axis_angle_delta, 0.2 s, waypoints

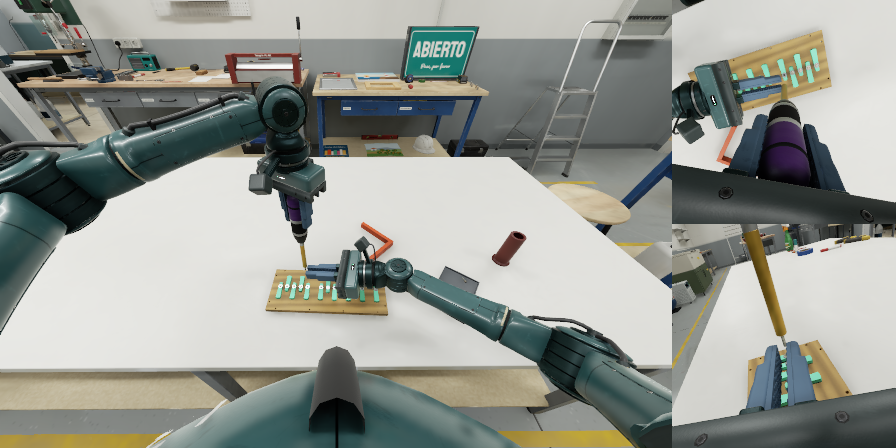R 462 61 92, 17 97 -17, 99 -17 0, 7. L 465 76 266, 3 0 -100, 53 85 1, 32. Base. Head 0 42. Camera 113 0 566, 74 0 -67, 0 -100 0

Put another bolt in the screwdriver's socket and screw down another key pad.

right position: -1.0 0.0 -1.9; rotation: -0.99 0.16 0.00 8.1; gripper: 0.9
left position: 0.0 0.0 0.1; rotation: 0.99 0.09 0.11 0.2; gripper: 0.0
base: 0.0 0.0 0.0
